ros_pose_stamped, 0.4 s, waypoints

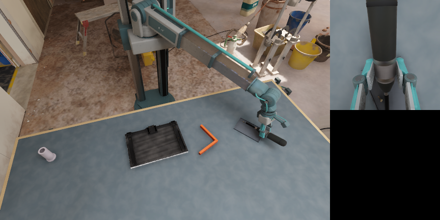R 843 447 58, 32 10 -94, 30 -95 0, 34. Base. Camera 1177 -179 909, -59 14 -79, 27 96 -3
pose: {position: {x: 0.8433, y: 0.4466, z: 0.0581}, orientation: {x: -0.974, y: -0.149, z: -0.169, w: 0.026}}
gripper: {position: 0.0337}
base: {forward: 0.0000, left: 0.0000, turn_left: 0.000}

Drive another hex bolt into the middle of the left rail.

pose: {position: {x: 0.8250, y: 0.4395, z: 0.0515}, orientation: {x: -0.974, y: -0.145, z: -0.173, w: 0.023}}
gripper: {position: 0.0000}
